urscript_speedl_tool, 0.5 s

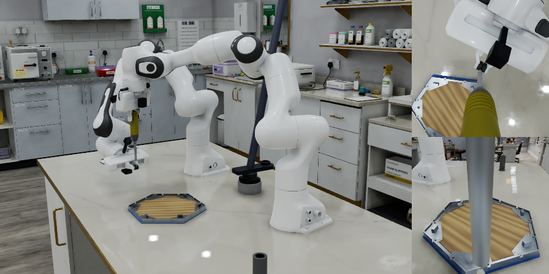R -305 588 1950, 63 18 -76, -77 0 -64, 2. L -298 375 1944, -4 100 1, 41 1 91, 34. Camera 707, 0 23 97, 100 2 0

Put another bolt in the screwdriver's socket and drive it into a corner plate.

speedl(in_tool([0.001, -0.001, -0.002, 0.00, 0.00, 0.00]), a=5) # right
rq_move(255) # right
speedl(in_tool([-0.001, 0.002, 0.021, 0.00, 0.00, 0.00]), a=5) # left
rq_move(169) # left
